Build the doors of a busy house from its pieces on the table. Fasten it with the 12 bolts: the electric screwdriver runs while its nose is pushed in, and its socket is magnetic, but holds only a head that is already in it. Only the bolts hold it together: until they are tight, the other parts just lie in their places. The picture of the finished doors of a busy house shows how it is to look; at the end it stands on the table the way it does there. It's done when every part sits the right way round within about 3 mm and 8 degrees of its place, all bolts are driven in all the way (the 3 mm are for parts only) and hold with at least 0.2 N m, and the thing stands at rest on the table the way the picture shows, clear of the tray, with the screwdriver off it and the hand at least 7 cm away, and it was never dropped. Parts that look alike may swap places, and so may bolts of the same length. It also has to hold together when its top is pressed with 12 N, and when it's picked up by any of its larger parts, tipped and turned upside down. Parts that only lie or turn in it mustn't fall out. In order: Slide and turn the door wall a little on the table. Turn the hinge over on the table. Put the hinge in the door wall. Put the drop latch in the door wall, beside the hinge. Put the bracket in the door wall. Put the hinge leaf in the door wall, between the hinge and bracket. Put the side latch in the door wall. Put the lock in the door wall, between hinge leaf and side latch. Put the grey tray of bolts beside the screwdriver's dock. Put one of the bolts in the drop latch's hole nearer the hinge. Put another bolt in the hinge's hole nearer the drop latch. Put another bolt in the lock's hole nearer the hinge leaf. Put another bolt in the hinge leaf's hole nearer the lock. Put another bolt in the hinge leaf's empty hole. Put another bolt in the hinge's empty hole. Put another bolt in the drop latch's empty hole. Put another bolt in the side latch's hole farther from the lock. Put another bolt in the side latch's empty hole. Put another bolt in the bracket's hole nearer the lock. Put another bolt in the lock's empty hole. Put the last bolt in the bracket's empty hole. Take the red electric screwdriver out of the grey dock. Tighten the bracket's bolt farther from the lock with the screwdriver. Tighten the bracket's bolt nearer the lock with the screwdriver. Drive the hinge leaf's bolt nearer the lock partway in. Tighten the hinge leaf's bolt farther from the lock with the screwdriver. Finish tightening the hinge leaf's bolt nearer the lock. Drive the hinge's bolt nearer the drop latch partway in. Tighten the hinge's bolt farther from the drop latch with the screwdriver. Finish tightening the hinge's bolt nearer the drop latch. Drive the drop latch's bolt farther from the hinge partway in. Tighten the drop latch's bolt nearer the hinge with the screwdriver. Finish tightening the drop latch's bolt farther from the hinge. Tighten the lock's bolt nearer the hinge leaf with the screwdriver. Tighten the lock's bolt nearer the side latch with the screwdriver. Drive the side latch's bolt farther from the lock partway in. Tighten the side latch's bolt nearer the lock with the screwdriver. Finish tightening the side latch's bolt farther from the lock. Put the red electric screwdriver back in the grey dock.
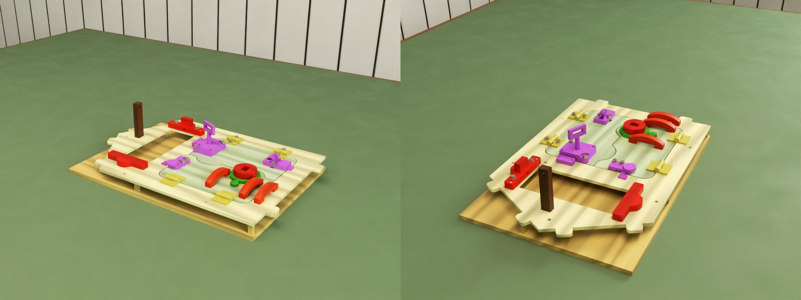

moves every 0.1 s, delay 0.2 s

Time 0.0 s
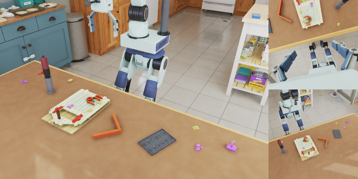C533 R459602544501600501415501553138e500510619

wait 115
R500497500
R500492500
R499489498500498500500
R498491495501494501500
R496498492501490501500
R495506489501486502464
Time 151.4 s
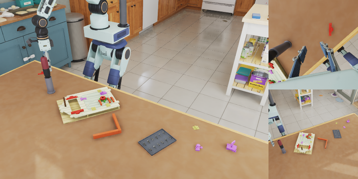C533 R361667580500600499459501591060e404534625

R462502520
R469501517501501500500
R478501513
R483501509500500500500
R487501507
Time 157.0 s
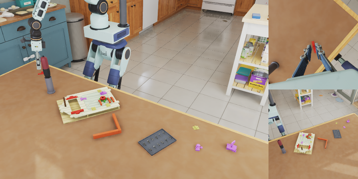C533 R341676599487599496472500596019e395536628

R501507501500501500500
hold
hold
hold
hold
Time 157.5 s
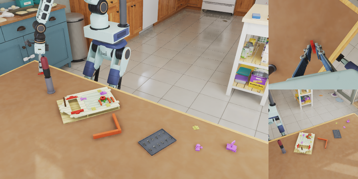C533 R342680599485599496474500597019e395538626

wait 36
R500502499
R499504499
R499505499
R499505499
R499504499
R499504500
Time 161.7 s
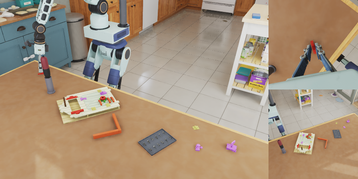C533 R342681599485599496474500597019e394539626

R499505500
R500505499
R500503499
R500501500499499501500
hold
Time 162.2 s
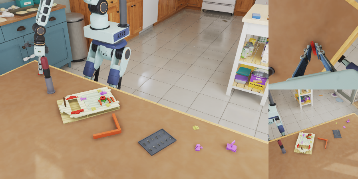C533 R342684598485599496474500597019e393541625

R500500501500500500481
R500500500
hold
hold
hold
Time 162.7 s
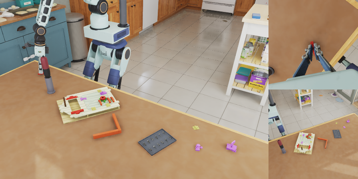C533 R342684599484599495474501596008e393541625

hold
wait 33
R500497500
R500492500
R500485500
R499478499
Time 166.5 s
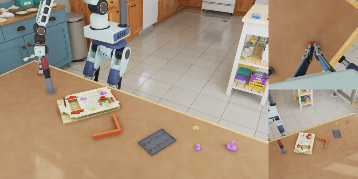C533 R342683599484599495474501596007e393540626

R501468497
R503459497
R505454495
R507454493
R509453489501499500500
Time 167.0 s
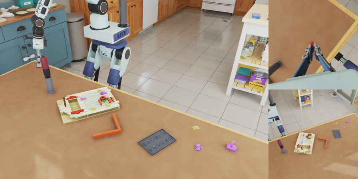C533 R343666597484599494474501596007e403529632

R511454486
R514456483500499499500
R517458481500499499500
R519460477500499500500
R521464473501498500500
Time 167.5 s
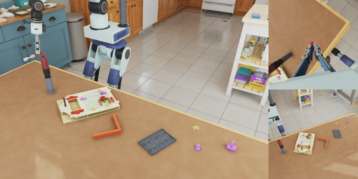C533 R349641590485599494472501596007e416520641

R523468469
R525473468500498500500
R526477467
R528480465500498499500
R530485464500498499500
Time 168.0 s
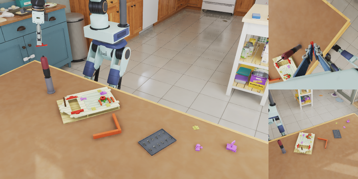C533 R360624576484599495469500595007e422518642

R531490463500498500500
R531495462499497500500
R531500461
R530505461500498500500
R530510461500497500500
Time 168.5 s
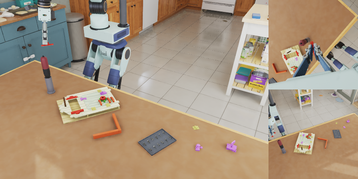C533 R377616557485599494466500594007e426521635

R529516463
R528521465499498500500
R527526467498498500500
R525530469499498500500
R523534472499498500500
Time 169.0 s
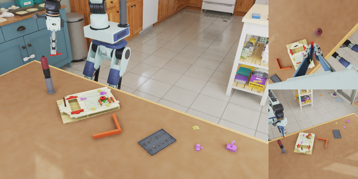C533 R393623536485599494462500593007e430530621

R520539475
R517541480499499500500
R514543483499499500500
R512545487
R509545491499499500500
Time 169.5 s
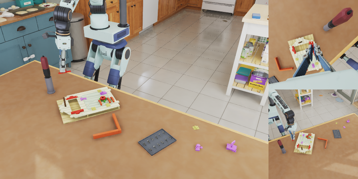C533 R406645521485599494460500591007e434547605

R505542495
R503535497
R501526498
R501519499
R500515500
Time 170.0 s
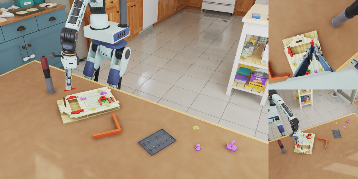C533 R409666517485599493459500591007e436557599

R500511500
R500508500
hold
hold
hold
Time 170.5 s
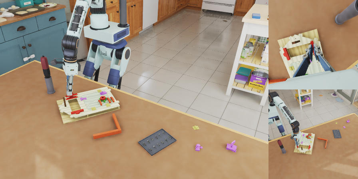C533 R410674517485599493459501591007e436561596

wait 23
R499501500
R499503499500500499500
R499504499
R499504499
R499503499501500500500
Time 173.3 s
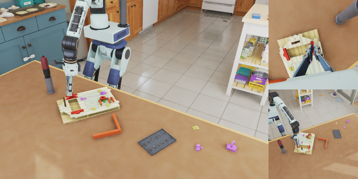C533 R409675517485599493459501591007e435561596

R500502500
R500501501
hold
hold
hold
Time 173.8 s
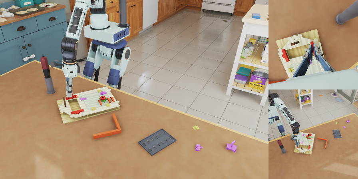C533 R409676517486599494459500591007e435563595

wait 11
R501500499501500501500
hold
hold
hold
hold
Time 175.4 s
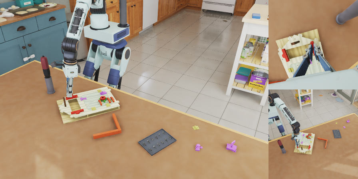C533 R409676516485599494459499591007e435564595

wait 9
R500500501
hold
R500499500500500501500
hold
R500500500
hold
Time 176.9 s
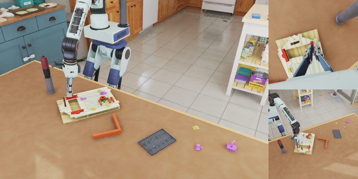C533 R409676517484599494459499591007e436563595

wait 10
R500501500
R500503500
R500504500e500506501
R500503500
hold
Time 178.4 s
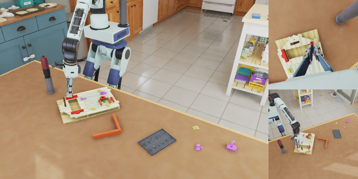C533 R409677517484599494459498591007e436564595

R500500500
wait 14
R500501500
hold
R500502501
hold
R500501500
hold
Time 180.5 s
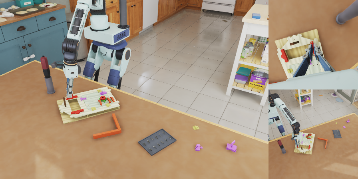C533 R409677517484599494459499591007e436565596

hold
R500501499
hold
hold
hold
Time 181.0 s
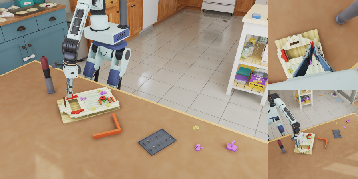C533 R409677517484599494459498591007e436565595

hold
hold
R500500500
hold
hold
hold
R501501500
hold
hold
R500501500
hold
hold
hold
R499501500
hold
hold
R499500500
hold
R500500500
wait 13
R500501500
hold
hold
hold
hold
hold
hold
hold
hold
R500501500500500500514
R500501500500500500508
hold
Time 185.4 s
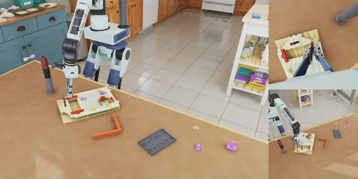C533 R409677517484599494459499591007e436565595

hold
R500498500
R500495500
R500492500
R501491501
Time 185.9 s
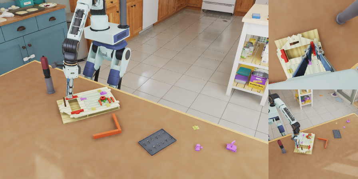C533 R409677517484599494459499591015e436565595

R501491501
R501491500
R501493500
R501496500
hold
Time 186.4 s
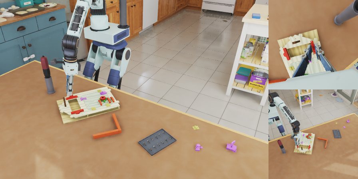C533 R410672517484599494459499591015e436562597

hold
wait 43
R500498500
R500494500
R500491500
R500491500
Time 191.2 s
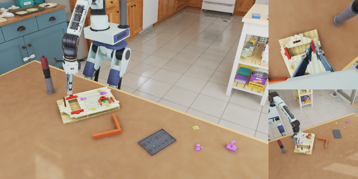C533 R410671517484599494459499591015e436561597

R500493500
R500496500
hold
hold
hold
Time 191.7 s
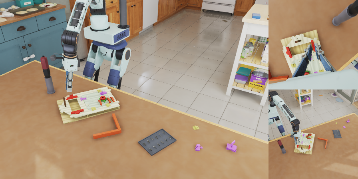C533 R410667517484599494459499591015e436559598

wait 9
B500501500
B500503500
B500505500
B500507500
B500508500
B500510500
B500513500
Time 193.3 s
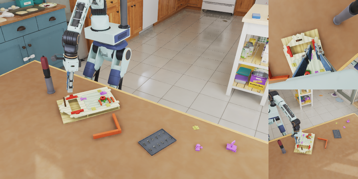C533 R412667516484599494459499591015e438559597

B500515500
B500516500
B500518500
B500520500
B500522500
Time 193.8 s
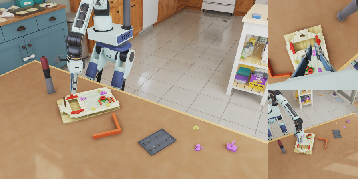C533 R418667512484599494459499591015e446559592

B500523499
B500525499
B500527500
B500528500
B500529500
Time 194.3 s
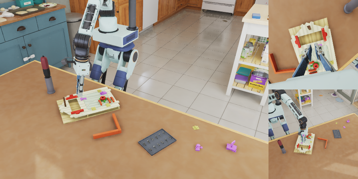C533 R428667506484599494459499591015e454559587

B500531500
B500532500
B500533500
B500534500
B500535499
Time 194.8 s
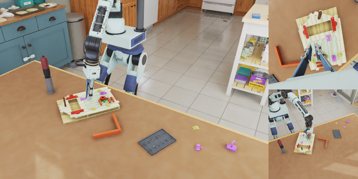C533 R443667496484599494459499591015e471559576

B500536499
B500538500
B500538500
B500538500
B500539500
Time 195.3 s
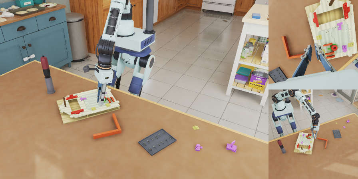C533 R460667485484599494459499591015e488559565

B500540500
B500540499
B500540499
B500540500
B500540500
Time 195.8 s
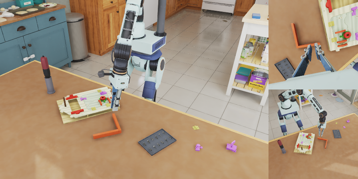C533 R476667474484599494459499591015e503559555

B500540500
B500540500
B500539500
B500539499
B500539499
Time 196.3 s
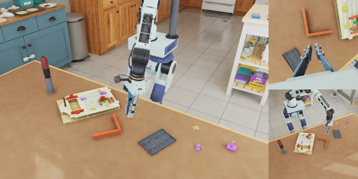C533 R495667462484599494459499591015e522559543

B500538500
B499537500
B499537500
B500536500
B501535500
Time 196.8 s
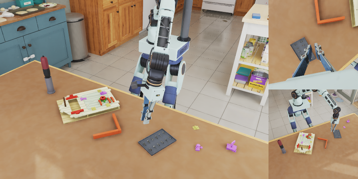C533 R512667451484599494459499591015e539559532

B500534500
B500533499
B500531499
B500530500
B500529500
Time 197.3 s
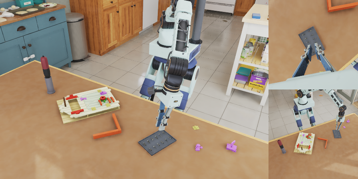C533 R529667441484599494459499591015e555559522

R500500500 B500528500
B500526500
B500524500
B500523500
B500521500
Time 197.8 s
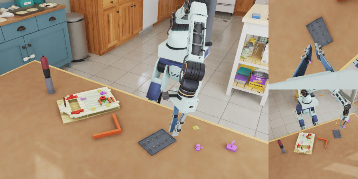C533 R543667431484599494460499591015e571559512

B500519500
B500517500
B500516500
B500514500
B500512499
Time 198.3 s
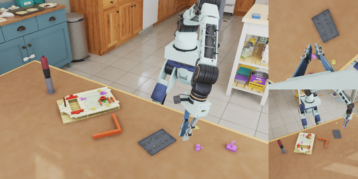C533 R551667426484599494460499591015e578559507

B500510499
B500508500
B500506501
B500504500
hold
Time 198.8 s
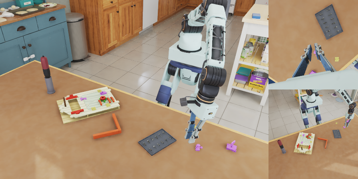C533 R556667422484599494460499591015e583559504

hold
hold
hold
hold
hold
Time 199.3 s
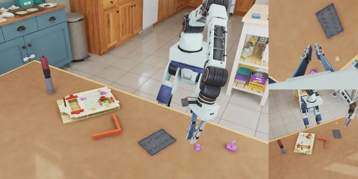C533 R557667422484599494460499591015e584559503

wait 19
R501500503
R502500507500500499540
R504500512501500498540
R504500518501500497540
R506501527501500496531
R508500538502500495500
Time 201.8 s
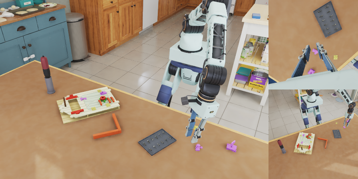C533 R558667426486599495460499591036e584557504

R510500542502500494500
R511501540502500494500
R509501534502500495500
R507501527502500496500
R505501520502500497500
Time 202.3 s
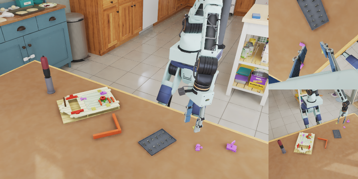C533 R563668446495600497459501591060e582544513

R504501516502500497500
R503501512
R502501510501500498500
R501500506
hold
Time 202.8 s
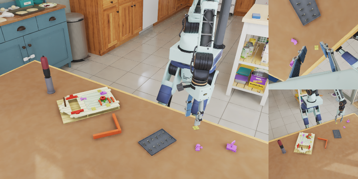C533 R565668456500600499459501591060e580539518

hold
hold
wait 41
R500501500
R500501501501501498500
R500502501501502495500
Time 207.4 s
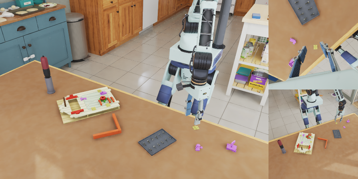C533 R565668457501600500459501591060e579538519

R499504501501502493500
R500506502502503491473
R500507502504505488500
R500508502504506486500
R500510503504506485500
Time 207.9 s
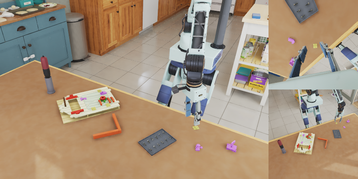C533 R565670458513599503464502593052e573540518

R501509503504505485500
R501508502504505486500
R500508501504505488500
R499508501504504491500
R500507501503502493500
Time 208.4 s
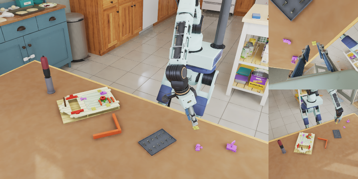C533 R565675459541591508475502597033e556551513

R500505502502502494500
R500505502
R499506501500501499500
R500506501500500499500
hold
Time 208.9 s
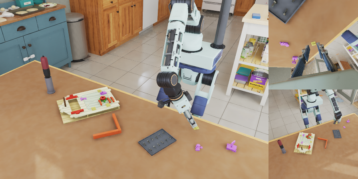C533 R565679459549586510479501598033e551557512

hold
hold
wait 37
R502500500500500501500
R505499501500501503500
R509498502499501504500
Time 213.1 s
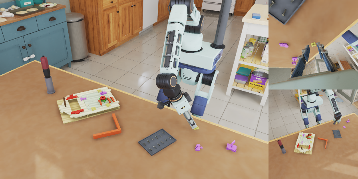C533 R565680460550586510478501598033e551558512

R511499503499500505500
R509501502499500505500
R505504502
R501505502500500502500
hold
